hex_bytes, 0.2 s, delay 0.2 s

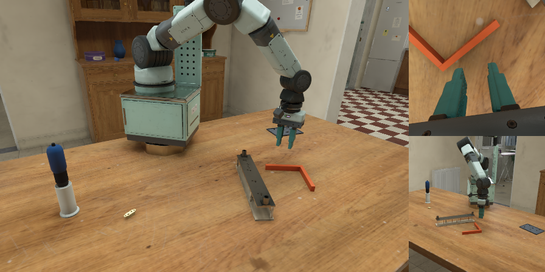R 291 375 811, -1 100 0, -85 0 52, 30. Camera 472, 1 40 92, 100 -2 0

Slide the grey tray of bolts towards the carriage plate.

5E189A8158017FE94FAD4
